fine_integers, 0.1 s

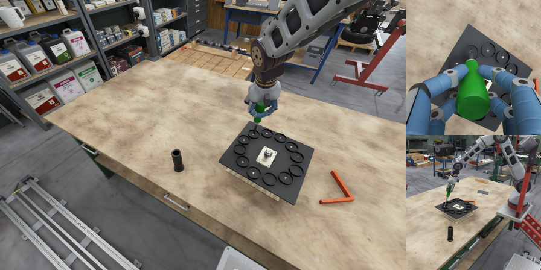R 772 288 278, 31 -4 -95, 45 -87 18, 11, tips 21 -14 144, 18 13 144, -18 4 141, -18 -5 142. Base. Head 30 48. Camera 248 229 684, 58 33 -74, 50 -87 0
77225,28820,27762,29019,7393,4499,1111,2065,-1384,14365,1842,1327,14449,-1842,423,14125,-1842,-548,14215,0,0,0,5185,8375

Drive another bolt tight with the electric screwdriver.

76319,28447,27867,28913,7393,4451,0,1787,1191,12885,1842,-2596,11827,-1842,-2498,11959,-1842,2515,11944,0,4,1,5181,8375
